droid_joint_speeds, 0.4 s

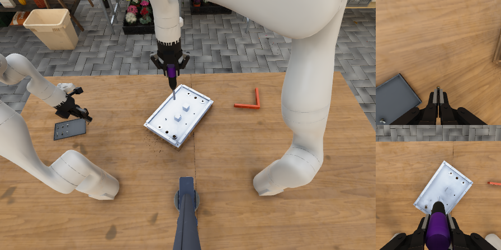R joints 43 29 -6 68 3 83 -49, 413 46 313, 0 1 -100, 0 -100 -1, 31. L joints -52 34 -23 117 -4 43 52, 361 455 83, -3 -32 -95, -29 -90 31, 2. Camera -94 -2 808, 49 -1 -87, -2 -100 0

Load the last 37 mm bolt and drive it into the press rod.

[-0.06, 0.10, 0.02, -0.28, 0.00, 0.17, 0.09, 0.99, -0.19, 0.41, -0.55, -0.13, -0.20, 0.23, 0.71, 1.00]
